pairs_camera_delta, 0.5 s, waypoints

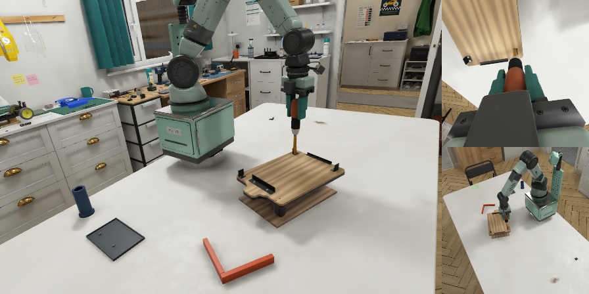R 248 -109 882, 8 91 41, -58 -29 76, 34. Camera 517, -8 -91 -41

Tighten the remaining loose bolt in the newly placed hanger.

position x=+0 y=-3 z=-1 rotation rx=+0.0 ry=+0.0 rz=-0.1 grip=-10
